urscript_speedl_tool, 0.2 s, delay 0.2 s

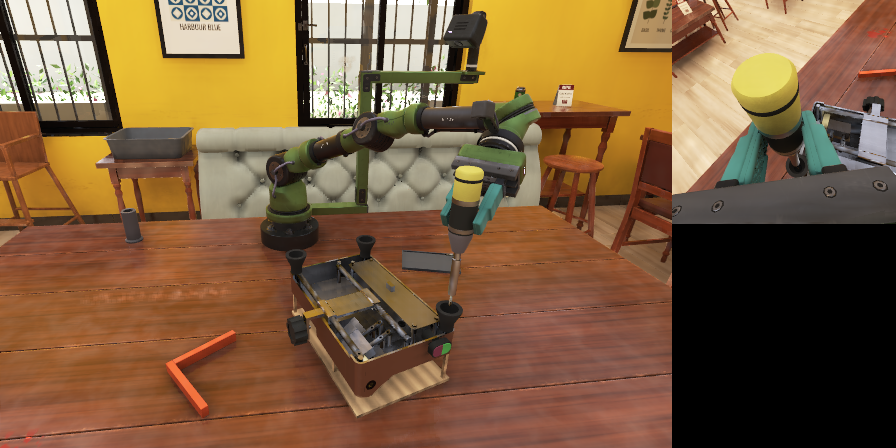R 186 232 529, -51 56 -65, -79 0 61, 37. Camera 535, 0 42 91, 100 -1 0

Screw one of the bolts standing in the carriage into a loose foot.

speedl(in_tool([-0.047, 0.000, 0.035, 0.00, 0.00, 0.00]), a=5)
rq_move(180)
